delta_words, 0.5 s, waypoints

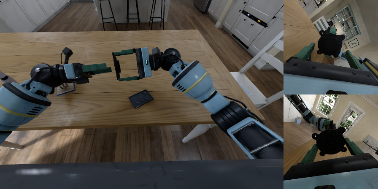R -88 279 337, -98 2 -19, -15 -70 70, 88. L -138 276 325, 98 -1 19, 12 -72 -68, 102. Base. Head -1 54. Camera 1247, 0 81 59, 100 0 0

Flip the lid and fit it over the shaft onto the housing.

R right 0 close 10 L right 27 down 3 away 7 tipaway 1 B500500500
